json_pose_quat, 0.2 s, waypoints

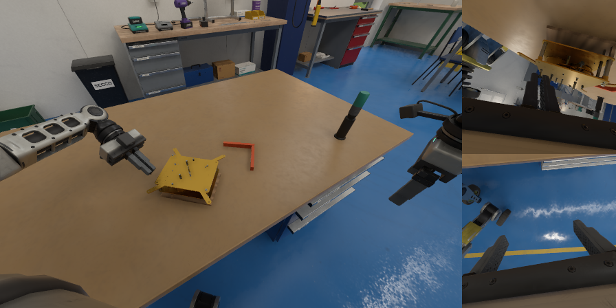R 423 -300 195, 0 0 -100, 79 -61 0, 108. L 383 334 109, -24 -79 -56, 97 -19 -15, 6. Base. Head 14 45. Camera 119 19 504, 69 17 -71, 24 -97 0
{"right": {"position": [0.423, -0.300, 0.195], "rotation": [0.000, 0.896, 0.443, 0.002], "gripper": 0.108}, "left": {"position": [0.383, 0.334, 0.109], "rotation": [0.243, 0.658, 0.589, -0.401], "gripper": 0.006}, "base": [0.000, 0.000, 0.000], "head": [0.239, 0.786]}

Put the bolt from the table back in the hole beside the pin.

{"left": {"position": [0.377, 0.327, 0.118], "rotation": [0.295, 0.657, 0.538, -0.438], "gripper": 0.000}}
